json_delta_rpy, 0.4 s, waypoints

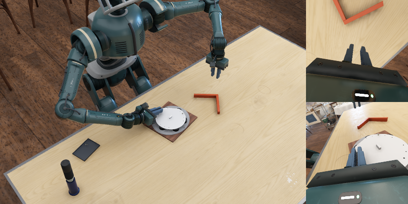R 372 -26 45, 0 96 -29, 100 0 -1, 6. L 409 340 98, 0 0 -100, -98 -20 0, 22. Base. Camera 1393 -872 1432, -55 44 -71, 64 77 -2

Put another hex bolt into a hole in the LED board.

{"right": {"position": {"x": 0.0, "y": 0.0, "z": -2.0}, "rotation": {"roll": -0.4, "pitch": -0.2, "yaw": 0.1}, "grip": 0.00}, "left": {"position": {"x": -0.5, "y": 0.7, "z": 0.8}, "rotation": {"roll": -0.1, "pitch": -0.3, "yaw": 0.0}}, "base": {"forward": 0.0, "left": 0.2, "turn_left": 0.0}}
